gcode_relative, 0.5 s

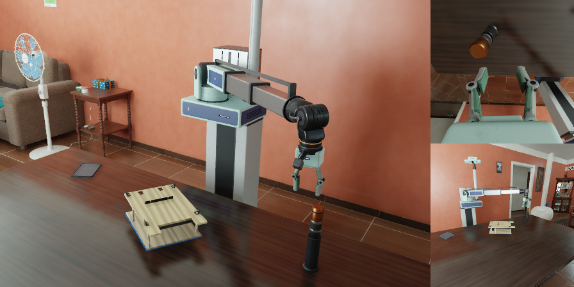R 647 753 248, -6 2 -100, 7 -100 -2, 56. Base. Camera 1729 1131 792, -78 -52 -35, -56 83 3

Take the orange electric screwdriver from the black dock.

G91 G1 X22.7 Y38.2 Z-6.9 A-0.9 B-2.5 C-2.6 S56.4
